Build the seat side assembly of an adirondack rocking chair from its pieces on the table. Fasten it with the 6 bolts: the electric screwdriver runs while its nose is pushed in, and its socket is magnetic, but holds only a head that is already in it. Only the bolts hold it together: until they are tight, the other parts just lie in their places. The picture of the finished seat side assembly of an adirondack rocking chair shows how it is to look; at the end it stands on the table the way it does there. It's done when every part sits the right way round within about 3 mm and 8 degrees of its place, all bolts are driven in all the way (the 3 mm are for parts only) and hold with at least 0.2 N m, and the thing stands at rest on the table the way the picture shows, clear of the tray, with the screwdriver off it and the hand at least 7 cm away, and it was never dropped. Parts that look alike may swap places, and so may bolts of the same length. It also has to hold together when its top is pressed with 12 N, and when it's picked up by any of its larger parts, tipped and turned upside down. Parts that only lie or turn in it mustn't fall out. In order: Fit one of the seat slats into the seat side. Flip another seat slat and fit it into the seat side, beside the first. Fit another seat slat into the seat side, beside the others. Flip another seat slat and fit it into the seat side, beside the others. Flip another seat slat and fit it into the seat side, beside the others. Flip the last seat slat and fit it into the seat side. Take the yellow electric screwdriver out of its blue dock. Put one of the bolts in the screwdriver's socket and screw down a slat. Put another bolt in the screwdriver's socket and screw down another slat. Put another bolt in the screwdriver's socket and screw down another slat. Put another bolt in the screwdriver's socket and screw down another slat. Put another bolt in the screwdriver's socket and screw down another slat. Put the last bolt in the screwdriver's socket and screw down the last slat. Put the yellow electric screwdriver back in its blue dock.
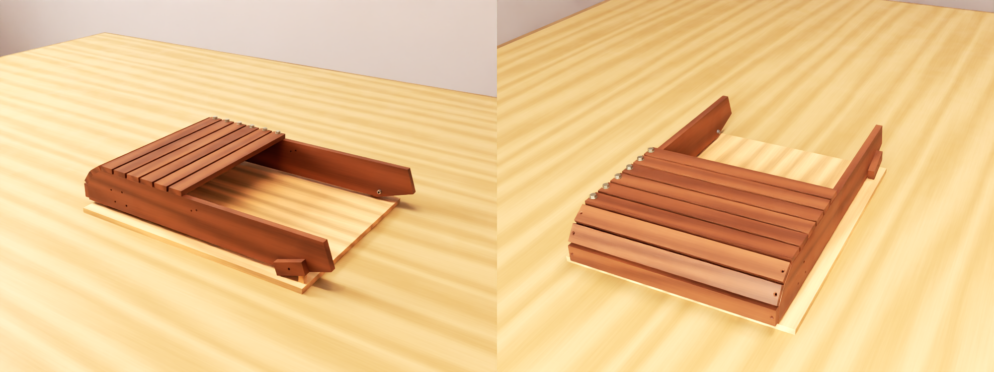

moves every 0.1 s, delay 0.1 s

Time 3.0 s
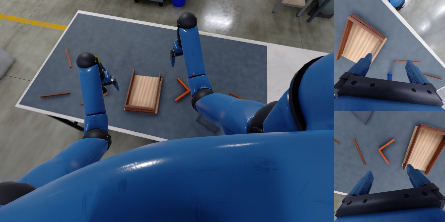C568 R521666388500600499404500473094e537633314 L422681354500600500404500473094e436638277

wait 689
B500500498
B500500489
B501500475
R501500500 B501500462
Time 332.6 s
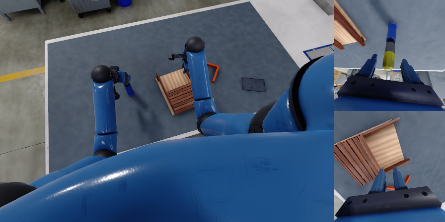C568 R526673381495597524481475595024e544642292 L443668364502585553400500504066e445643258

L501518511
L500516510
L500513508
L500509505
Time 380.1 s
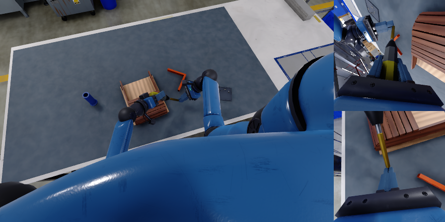C568 R521706351444581483472501596006e550648281 L493677346556547568427566514038e445649228

hold
hold
R501500500 L499498500
R503500500 L498497499
R506500501 L496494498
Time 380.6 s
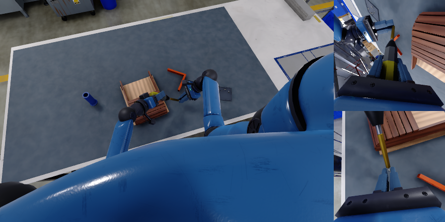C568 R521706351444581483472501596011e550648281 L493677346556547568427566514038e445649228

R507501502500499500500 L493491497
R503500503502495500500 L490488496501500501500
R496499503505489501500 L487486494501502503500
R484496504508482501500 L482483491501504506500
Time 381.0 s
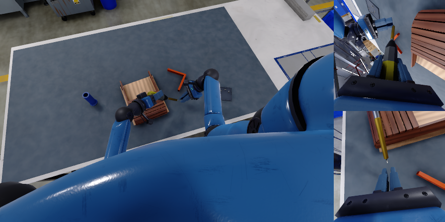C568 R523707352445581482469499595011e551647283 L490673345556547568426566515038e445649226

R475493504510477501500 L478480489502505510500
R469492504512473502500 L474478487502506514500
R466491504512471503500 L472477487502508517500
R465490504512471503500 L469479490501510519500
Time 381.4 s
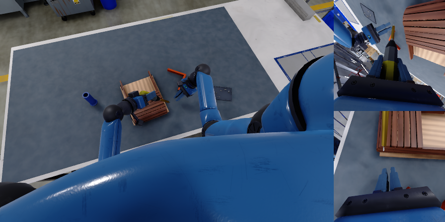C568 R513704353450583476439485578011e548646288 L480665340553554565418553522038e445649224

R466491504512470504500 L466482495500510520500
R466491504511470504500 L465486504500510520500
R465491505511470504500 L464491511499509520500
R465491506511470505500 L464496517498508519500
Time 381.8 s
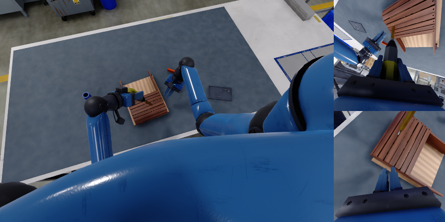C568 R498700356458586470413470539011e542644296 L466658338543569558410527535038e446649232

R467491505510471505500 L466500520497508517500
R471494504508475504500 L469504519497506514500
R477499503507480504500 L474506517497504511500
R486504501505487503500 L482507512498503507500
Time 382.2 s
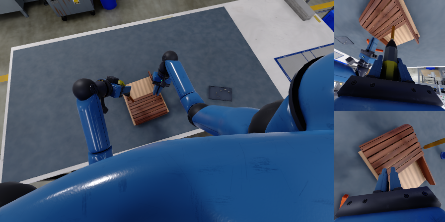C568 R483697358466588466408462493011e534639304 L451658346530581551411505545038e444648247

R493506500502493502500 L490506507499502504500
R498506500 L496504503499501502500
R500504500 L499503500
hold
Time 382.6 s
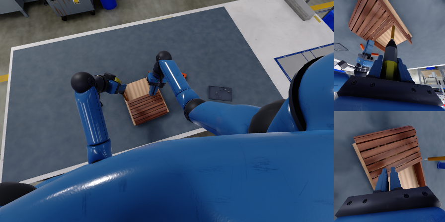C568 R479700358468588465411459479011e531637306 L445661350526584547412500548038e443647252

hold
hold
L500499499500500501500
hold
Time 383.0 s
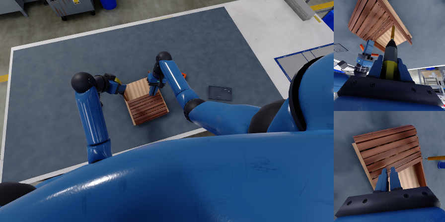C568 R479700358468588465411459479011e531637306 L445662350526584547412500548038e443647252

hold
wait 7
R500500500
hold
hold
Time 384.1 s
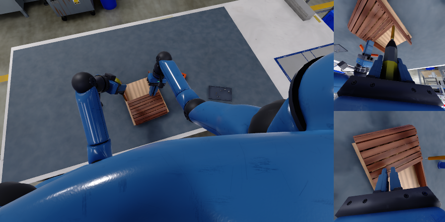C568 R479700358468588465411459479011e531637306 L445662350525585547412499548038e443647252

hold
hold
hold
hold
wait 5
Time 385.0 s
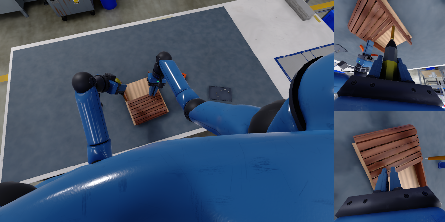C568 R479700358468588465411459479011e531637306 L445662350525585547412499548038e443647252

hold
hold
hold
hold
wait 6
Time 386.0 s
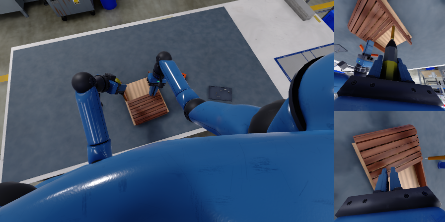C568 R479700358468588465411459479011e531637306 L445662350525585547412499548038e443647252

hold
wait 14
L501500499
L503502498
L503503497
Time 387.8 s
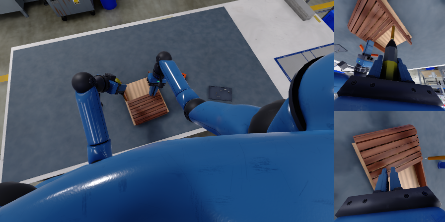C568 R479700358468588465411459479011e531637306 L445662350525585547412499548038e443647252

L501503498
L500502500
L500502500
L500501499
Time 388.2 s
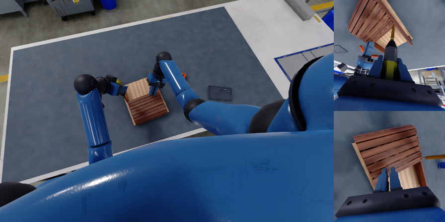C568 R479700358468588465411459479011e531637307 L446664350525585547412499548038e443648251

L500500499
L500500499
hold
L500499500
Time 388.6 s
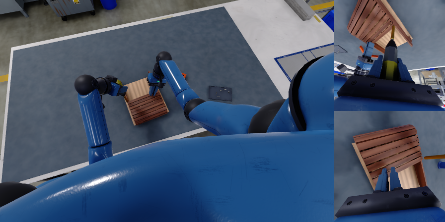C568 R479700358468588465411459479011e531637306 L446665350525585547412499548038e443648250

L500499501
L500499500
L499499499
L500499498
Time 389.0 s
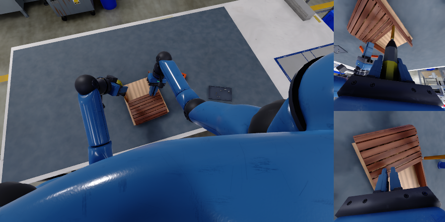C568 R479700358468588465411459479011e531637306 L446665350525585547412499548038e443648250

hold
L501499498
L502499499
L501499501
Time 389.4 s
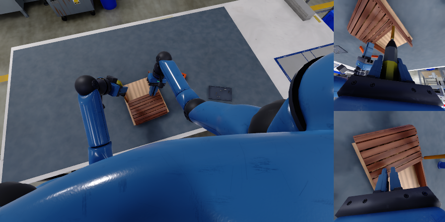C568 R479700358468588465411459479011e531637307 L446666349525585547412499548038e443648250

L500499502
L499499501
L499500499
hold
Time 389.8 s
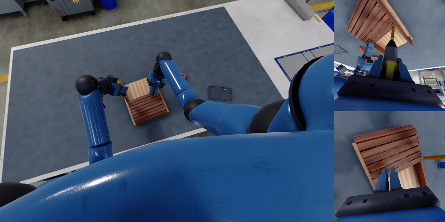C568 R479700358468588465411459479011e531637306 L446666350525585547412499548038e443648250

hold
hold
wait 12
L500499499
L500499498
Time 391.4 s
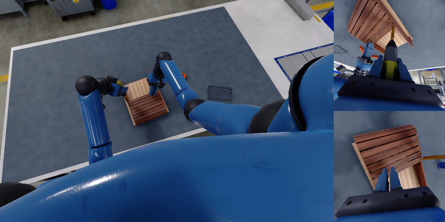C568 R479700358468588465411459479011e531637306 L446666350525584547412499548038e443648250

L500500498
hold
L501500499
L500500500
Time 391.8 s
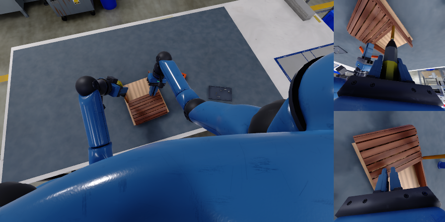C568 R479700358468588465411459479011e531637307 L446667349525585547412499548038e443648249

hold
L499500500
L499500499
L500499498
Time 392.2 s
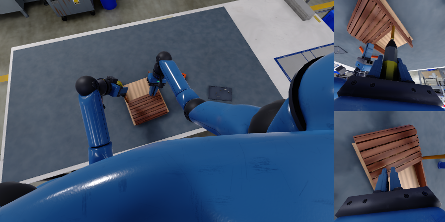C568 R479700358468588465411459479011e531637307 L446667350525585547412500548038e443648250

L501499498
hold
L502499499
L502499500
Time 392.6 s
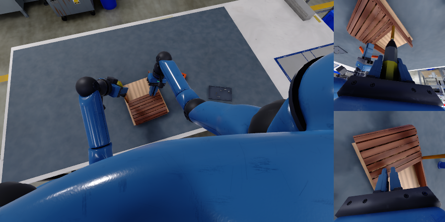C568 R479700358468588465411459479011e531637306 L446667349525584548412499548038e444648249

hold
L500499501
L499498501
L499499500
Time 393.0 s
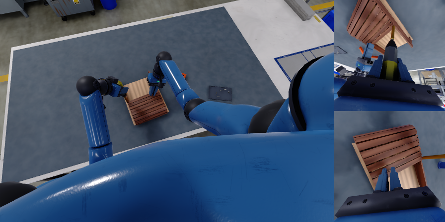C568 R479700358468588465411459479011e531637307 L446667349525585547412499548038e444648249

L499499499
hold
L500498498
hold
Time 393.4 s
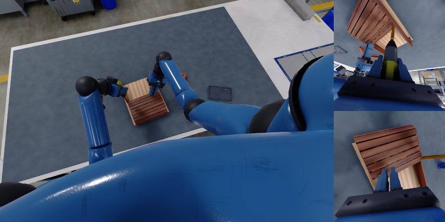C568 R479700358468588465411459479011e531637307 L446667349525585547412499548038e443648249

L501499499
hold
L501500500
hold
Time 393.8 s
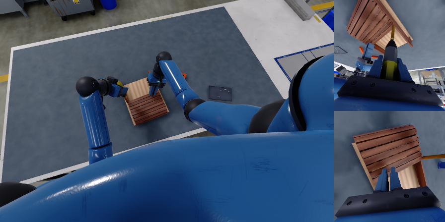C568 R479700358468588465411459479011e531637306 L446667349525585547412499548038e444648249

L500499500
hold
hold
hold
hold
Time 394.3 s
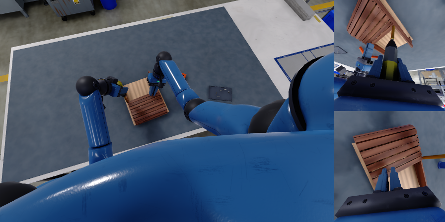C568 R479700358468588465411459479011e531637306 L446667349525585547412499548038e444648249

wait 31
R501500499
R501502499 L500500499
R500504500 L500501499
R500503500
R500502500
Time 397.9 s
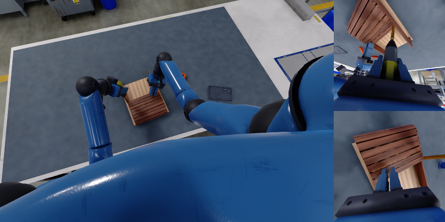C568 R479701358468588465411459479011e531637307 L446667349525585547412499548038e443648249

R500503500
R500503500
R500502500
R500503500 L500502500
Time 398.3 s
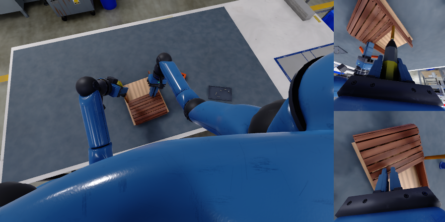C568 R479702358468588465411459479010e530637307 L446667349525584547412499548038e443648249

hold
R500503499 L500501500
R500502499
hold
